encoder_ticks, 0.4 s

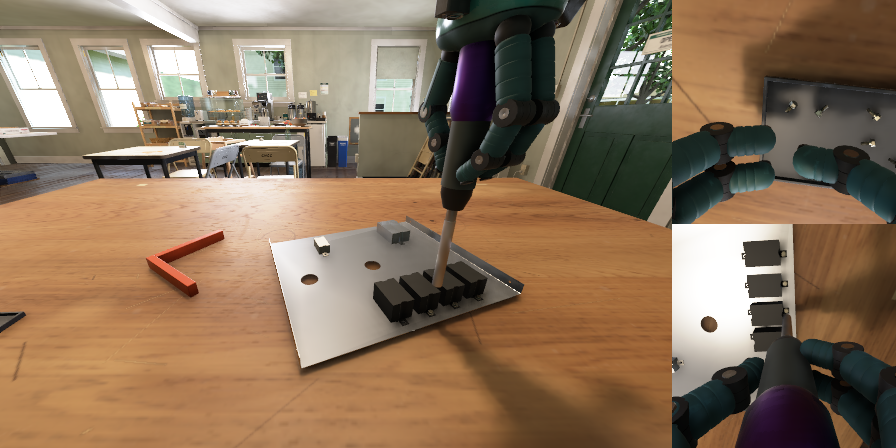R joints 102 59 -63 118 -84 97 62, 421 -116 195, 2 -1 -100, -94 -35 -1, 20, tips 0 -19 145, 12 18 146, -12 19 147. L joints 62 107 -65 120 -84 57 125, 364 414 54, 1 -9 -100, -9 99 -9, 9, tips 0 14 129, 12 -13 130, -12 -13 130. Torso joints 424. Base. Head 0 24. Camera 194 0 231, 91 0 -41, 0 -100 0
3207,2718,1336,3392,1090,3148,2751,20,0,-19,145,12,18,146,-12,19,147,2750,3266,1303,3415,1097,2697,3473,9,0,14,129,12,-13,130,-12,-13,130,424,0,0,2048,2048,2322

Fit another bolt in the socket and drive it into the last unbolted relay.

3208,2717,1337,3392,1092,3150,2751,5,0,13,128,12,-6,136,-12,-8,136,2712,3259,1287,3423,1058,2625,3306,8,0,13,129,12,-12,130,-12,-13,130,424,0,0,2048,2048,2323
